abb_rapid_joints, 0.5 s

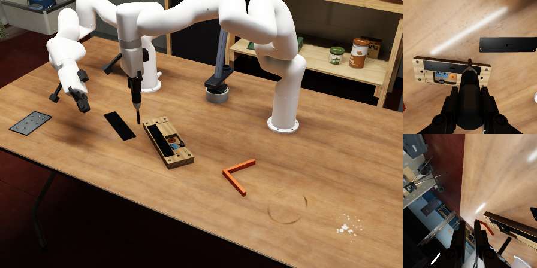R joints 82 -79 -93 140 -53 30 86, 534 -271 177, 40 72 -56, -73 -12 -68, 11. L joints 9 29 55 85 -24 77 34, 431 -111 257, -1 -1 -100, -50 -86 1, 30. Camera 1548 773 1049, -71 -39 -58, -48 88 0
T_ROB_R: MoveAbsJ [82.3,-79.2,-92.6,140.4,-52.9,29.9,85.7], vmax, fine, tool0;
T_ROB_R: g_MoveTo 11.4;
T_ROB_L: MoveAbsJ [8.5,29.4,54.6,85.4,-23.6,77.5,34.4], vmax, fine, tool0;
T_ROB_L: g_MoveTo 29.9;

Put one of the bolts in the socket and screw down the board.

T_ROB_R: MoveAbsJ [90.9,-79.5,-90.3,121.8,-57.4,49.7,49.9], vmax, fine, tool0;
T_ROB_L: MoveAbsJ [8.5,29.4,54.6,85.3,-23.6,77.6,34.4], vmax, fine, tool0;
T_ROB_L: g_MoveTo 0.0;
